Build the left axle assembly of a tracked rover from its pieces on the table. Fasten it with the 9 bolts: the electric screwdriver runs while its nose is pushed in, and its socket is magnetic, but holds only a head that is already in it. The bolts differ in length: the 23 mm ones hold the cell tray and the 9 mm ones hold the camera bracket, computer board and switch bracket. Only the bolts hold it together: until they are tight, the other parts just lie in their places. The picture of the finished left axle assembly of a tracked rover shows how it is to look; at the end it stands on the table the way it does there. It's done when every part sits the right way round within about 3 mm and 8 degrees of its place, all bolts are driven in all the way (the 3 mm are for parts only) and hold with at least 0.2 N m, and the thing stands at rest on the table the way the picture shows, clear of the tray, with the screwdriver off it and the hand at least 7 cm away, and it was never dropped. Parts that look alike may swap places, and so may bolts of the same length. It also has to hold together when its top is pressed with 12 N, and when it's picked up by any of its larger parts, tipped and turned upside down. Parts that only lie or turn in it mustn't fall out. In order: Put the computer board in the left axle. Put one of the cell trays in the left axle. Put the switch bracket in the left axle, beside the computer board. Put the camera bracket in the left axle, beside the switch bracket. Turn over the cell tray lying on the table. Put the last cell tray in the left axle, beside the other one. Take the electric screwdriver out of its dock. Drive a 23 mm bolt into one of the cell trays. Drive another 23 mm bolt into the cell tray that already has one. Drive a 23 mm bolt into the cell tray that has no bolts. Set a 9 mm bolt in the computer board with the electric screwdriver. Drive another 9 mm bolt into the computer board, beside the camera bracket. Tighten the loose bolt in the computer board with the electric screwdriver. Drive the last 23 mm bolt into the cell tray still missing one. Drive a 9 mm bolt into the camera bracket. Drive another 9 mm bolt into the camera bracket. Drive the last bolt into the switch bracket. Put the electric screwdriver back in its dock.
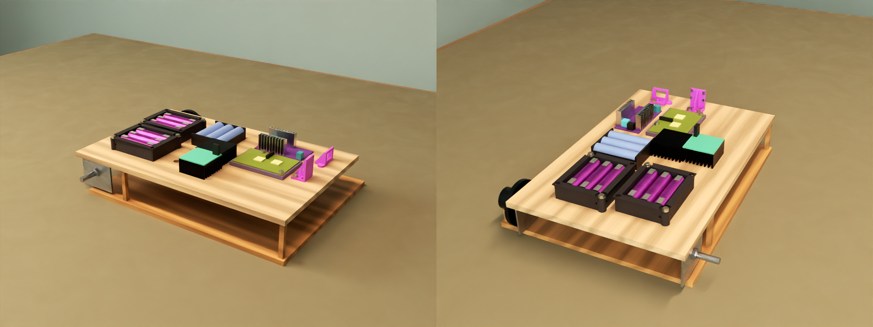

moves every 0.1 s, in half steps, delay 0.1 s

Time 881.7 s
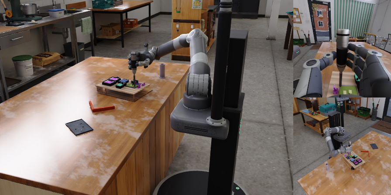C523 R477633696449500414414500551028t500473676i530524678m500524677r470524678e572595686

hold
hold
hold
R500500500
R500502500
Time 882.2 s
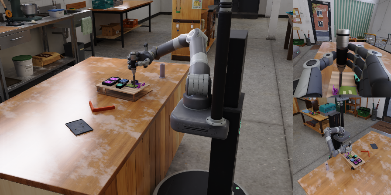C523 R476633696449500414414500551028t500473676i530524678m500524677r470524678e571594686

hold
hold
hold
hold
hold
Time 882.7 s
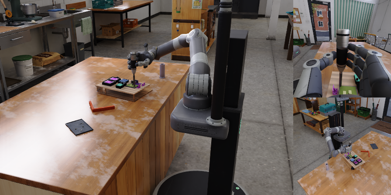C523 R476633696449500414414500551028t500473676i530524678m500524677r470524678e571595686

hold
hold
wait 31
R500498500
R500494500
hold
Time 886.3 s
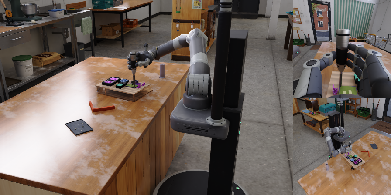C523 R476633696449500414414500551028t500473676i530524678m500524677r470524678e571595686

hold
R500500500
R500502500
R500502498
hold
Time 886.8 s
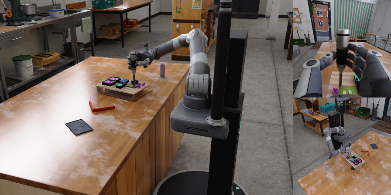C523 R476633696449500414414500551028t500473676i530524678m500524677r470524678e571595686

hold
hold
R500500500
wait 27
R500498500
R500496500
R500494500
hold
hold
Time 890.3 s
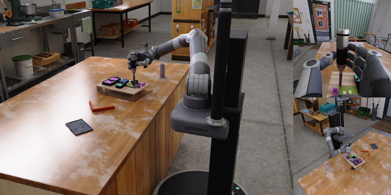C523 R476633696449500414414500551028t500473676i530524678m500524677r470524678e571594686

R502502500
R502504498
hold
hold
hold
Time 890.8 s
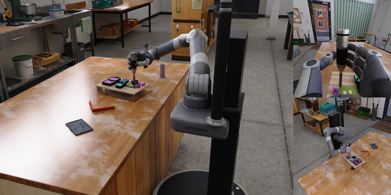C523 R477633696449500414414500551028t500473676i530524678m500524677r470524677e572594686

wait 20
Rt500527489
hold
hold
hold
hold
hold
hold
hold
hold
hold
hold
hold
hold
hold
hold
hold
hold
hold
hold
R500498500
R500494500
hold
hold
R500500500
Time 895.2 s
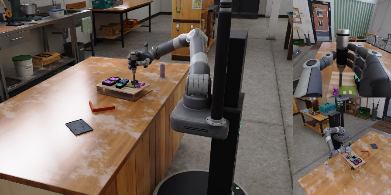C523 R477633696449500414414500551028t500473676i530524678m500524677r470524678e572594686

R500502500
hold
hold
hold
hold
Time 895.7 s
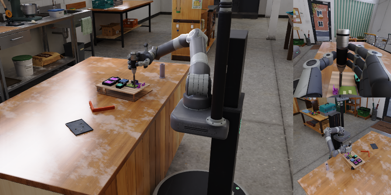C523 R477633696449500414414500551028t500473676i530524678m500524677r470524678e572595686

hold
hold
R500500498
R498500498
hold
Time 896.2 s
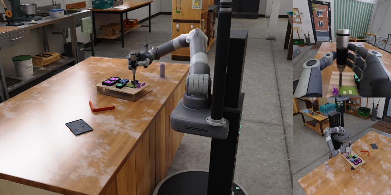C523 R476633696449500414414500551028t500473676i530524678m500524677r470524677e572594686

hold
hold
hold
hold
hold
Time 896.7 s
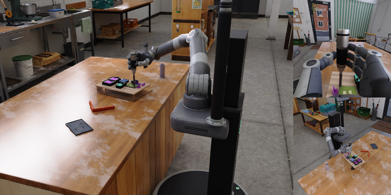C523 R476633696449500414414500551028t500473676i530524678m500524677r470524677e571594686

hold
hold
hold
hold
hold
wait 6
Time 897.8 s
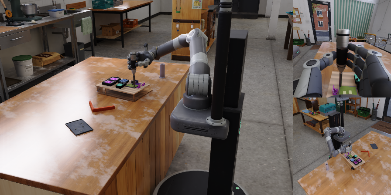C523 R476633696449500414414500551028t500473676i530524678m500524677r470524677e571594686

hold
hold
hold
hold
hold
